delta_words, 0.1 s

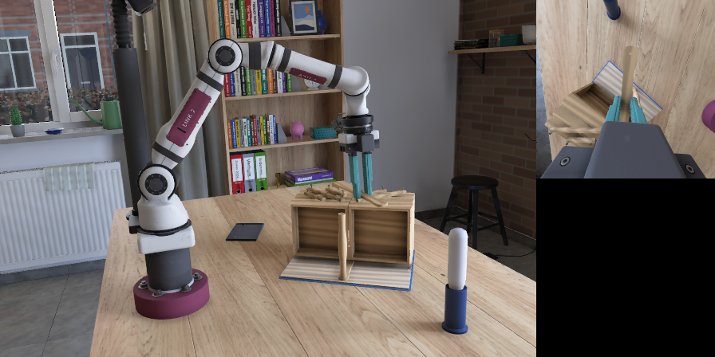R 196 294 1032, 5 100 -3, -95 4 -31, 17. Camera 523, -1 23 97, 100 6 0

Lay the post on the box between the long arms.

R left 4 away 36 tipaway 1 cw 10 tipleft 1 close 16
